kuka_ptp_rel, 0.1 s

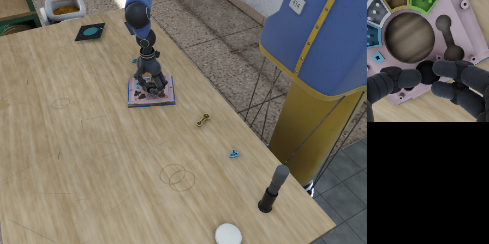R joints 89 62 -113 123 -71 -14 26, 558 -367 819, -1 -1 -100, -56 83 -1, 13, tips 0 -20 159, 15 15 160, -15 16 160. Torso joints 741. Base. Camera 876 565 1696, -31 -59 -75, -89 45 1

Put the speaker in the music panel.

PTP_REL {A1 -0.29, A2 -0.34, A3 0.02, A4 -0.22, A5 0.18, A6 -0.18, A7 0.11}
GRIP(0.0)
